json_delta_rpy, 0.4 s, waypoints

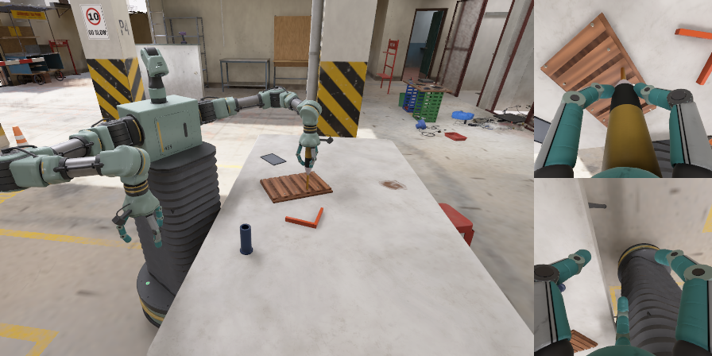R 411 -340 169, -1 0 -100, -100 7 1, 96, tips 0 -56 147, 48 28 147, -49 28 147. L 517 404 163, 5 -1 -100, 80 -60 5, 30, tips 0 25 145, 17 -11 146, -21 -11 146. Base. Camera 1095 -630 702, -55 69 -47, 78 62 0

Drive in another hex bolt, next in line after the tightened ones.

{"right": {"position": {"x": 0.1, "y": 0.3, "z": 0.1}, "rotation": {"roll": 0.3, "pitch": -0.1, "yaw": 0.0}, "grip": 0.68, "thumb": {"thumb_x": 0.0, "thumb_y": -0.2, "thumb_z": 0.0}, "index": {"index_x": 0.3, "index_y": 0.1, "index_z": 0.0}, "middle": {"middle_x": -0.3, "middle_y": 0.1, "middle_z": 0.0}}, "left": {"position": {"x": 0.4, "y": -0.5, "z": -6.2}, "rotation": {"roll": 0.1, "pitch": 0.3, "yaw": 0.0}, "grip": 0.11, "thumb": {"thumb_x": 0.0, "thumb_y": -31.9, "thumb_z": -18.7}, "index": {"index_x": -37.0, "index_y": 21.5, "index_z": -31.7}, "middle": {"middle_x": 38.2, "middle_y": 22.4, "middle_z": -31.1}}, "base": {"forward": 0.0, "left": 0.1, "turn_left": 0.0}}
